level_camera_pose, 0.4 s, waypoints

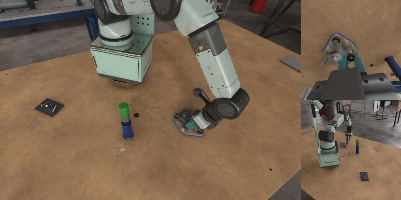R 185 532 347, -25 93 28, -74 0 -67, 23. Camera 605, 2 75 67, 100 -3 0
R546633337475593528426500433023

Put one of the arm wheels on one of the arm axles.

R546634337474592528426500433000
